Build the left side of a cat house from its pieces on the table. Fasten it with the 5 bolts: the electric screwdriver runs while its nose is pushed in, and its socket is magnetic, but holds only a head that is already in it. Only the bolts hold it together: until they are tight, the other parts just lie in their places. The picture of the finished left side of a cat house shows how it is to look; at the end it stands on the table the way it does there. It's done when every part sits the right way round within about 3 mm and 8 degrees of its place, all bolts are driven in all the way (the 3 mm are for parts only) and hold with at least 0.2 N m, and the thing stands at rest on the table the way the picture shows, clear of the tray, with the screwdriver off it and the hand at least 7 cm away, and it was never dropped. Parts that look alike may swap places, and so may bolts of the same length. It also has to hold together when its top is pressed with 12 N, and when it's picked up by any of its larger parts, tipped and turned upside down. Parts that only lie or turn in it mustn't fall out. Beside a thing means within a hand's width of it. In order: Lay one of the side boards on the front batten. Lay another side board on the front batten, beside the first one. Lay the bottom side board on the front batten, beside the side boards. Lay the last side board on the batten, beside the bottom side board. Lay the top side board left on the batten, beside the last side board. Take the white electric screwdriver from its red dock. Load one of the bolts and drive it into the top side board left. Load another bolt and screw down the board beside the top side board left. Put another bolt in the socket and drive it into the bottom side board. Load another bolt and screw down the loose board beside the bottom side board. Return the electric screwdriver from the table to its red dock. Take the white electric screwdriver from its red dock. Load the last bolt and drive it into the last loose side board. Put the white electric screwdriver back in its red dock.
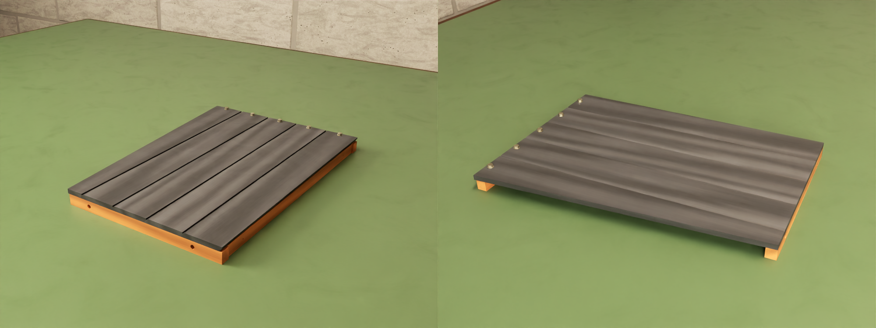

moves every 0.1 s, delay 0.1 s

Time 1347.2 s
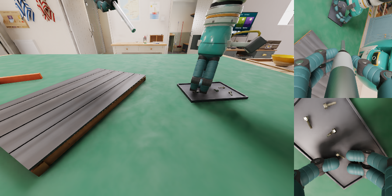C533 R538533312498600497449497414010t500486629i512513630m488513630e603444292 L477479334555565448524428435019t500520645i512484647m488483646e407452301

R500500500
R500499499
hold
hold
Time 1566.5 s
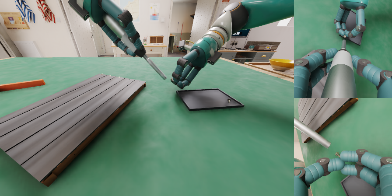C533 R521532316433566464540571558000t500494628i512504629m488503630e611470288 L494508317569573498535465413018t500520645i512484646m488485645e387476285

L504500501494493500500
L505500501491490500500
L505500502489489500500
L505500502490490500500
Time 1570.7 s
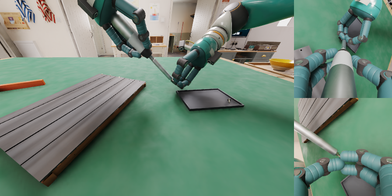C533 R521532315433566464540571558000t500494628i512504629m488503630e611470288 L498509318569572499552449432018t500520645i512484646m488485645e390477287

hold
hold
hold
hold
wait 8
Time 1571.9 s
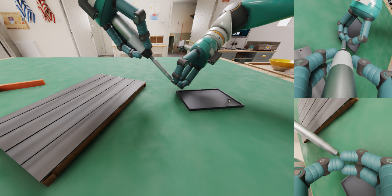C533 R521532316433566464540571558000t500494628i512504629m488503630e611470288 L498509318569572499552449432018t500520645i512484646m488485645e390477287

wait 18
L500500499
hold
L499499499
hold
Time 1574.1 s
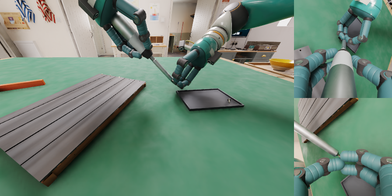C533 R521532315433566464540571558000t500494628i512504629m488503630e611470288 L498509318569572499552449432018t500520645i512484646m488485645e390477287

hold
hold
L500500501
hold
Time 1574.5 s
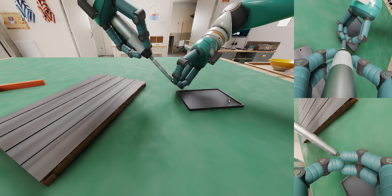C533 R521532316433566464540571558000t500494628i512504629m488503630e611470288 L498509318569572499552449432018t500520645i512484646m488485645e390477287

hold
hold
hold
hold
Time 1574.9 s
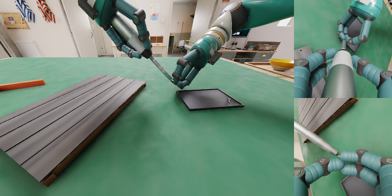C533 R521532316433566464540571558000t500494628i512504629m488503630e611470288 L498509318569572499552449432018t500520645i512484646m488485645e390477287

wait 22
Rm500499500
Rt500499500i500501500m500501500
Rt500498500i500502500m500502500
Rt500496500i500504500m500503500
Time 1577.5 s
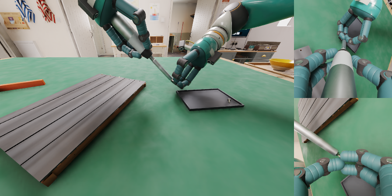C533 R521532315433566464540571558000t500493628i512505629m488504630e611470288 L498509318569572499552449432018t500520645i512484646m488485645e390477287

Rt500494500i500507500m500508500
Rt500494501i500507501
hold
Rm500503501
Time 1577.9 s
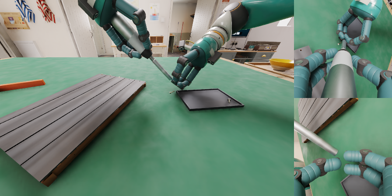C533 R521532316433566464540571558007t500487629i512511630m488511630e611470288 L498509318569572499552449432018t500520645i512484646m488485645e390477287

hold
hold
hold
hold
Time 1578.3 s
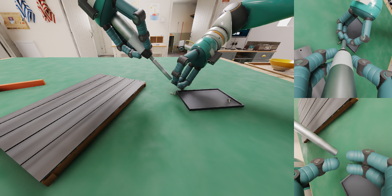C533 R521532316433566464540571558010t500486629i512513630m488513631e611470288 L498509318569572499552449432018t500520645i512484646m488485645e390477287

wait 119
Li500524489
hold
hold
hold
hold
hold
hold
hold
hold
hold
hold
hold
hold
hold
hold
hold
hold
hold
hold
hold
hold
hold
hold
hold
hold
hold
hold
hold
hold
hold
hold
hold
hold
hold
hold
hold
hold
hold
hold
hold
hold
hold
hold
hold
hold
hold
hold
hold
hold
hold
hold
hold
hold
hold
hold
hold
hold
hold
hold
hold
hold
hold
hold
hold
hold
hold
hold
hold
hold
hold
hold
hold
hold
hold
hold
hold
hold
hold
hold
hold
hold
hold
hold
hold
hold
hold
hold
R504504500501500499500 L495494500
R509507500502500496500 L488489501499500500500
R507503499507499490500e500483501 L480485505497502500500
R502497499511498484500 L472484509494505500500
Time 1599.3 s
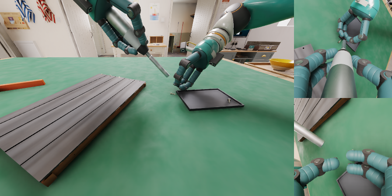C533 R523534315439572467544565561010t500486629i512513630m488512631e612467288 L493505319569572496552448432018t500520645i512484646m488485645e388475285

R499494499515498478500 L464480512492506501500
R498494498517498475500 L459476514490507501500
R498492499518498474500 L458474514490508501500e499486500
R499493499518498474500 L458475514490507501500
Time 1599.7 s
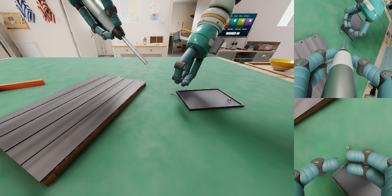C533 R523532315469594486559531575010t500486629i512513630m488513631e605452292 L476495324567571479545439435018t500520645i512484646m488485645e386470284

R499494499518498474500 L461478513491506501500
R499498499517498475500 L466482509492506501500
R499506500515498479500 L475487507494505501500
R500517500511499485500e465497513 L484491505496503501500
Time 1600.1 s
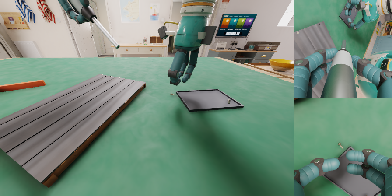C533 R524532316504599510560489579010t500486629i512513630m488513631e589443299 L461488328564568466540432439018t500520645i512484646m488485645e387467285

R500519500506500492500 L492496503e502497503
R500515500502500497500
R500508500
hold
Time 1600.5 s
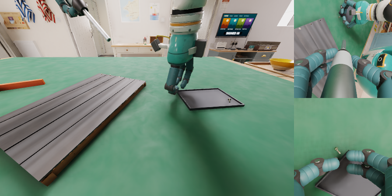C533 R524538316511598516559481579010t500486629i512513630m488513631e583444302 L459486329564568464540431440018t500520645i512484646m488485645e388466286

hold
hold
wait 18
R500502500
R499504499500501500500
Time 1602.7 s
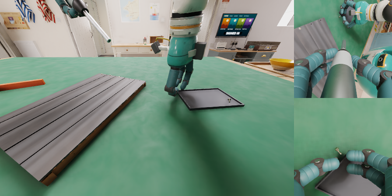C533 R524538316511598515559481579010t500486629i512513630m488513631e583444302 L459486329563568464540431440018t500520645i512484646m488485645e388466286

R499505499
R500505500500501500500
R500504500
R500504500
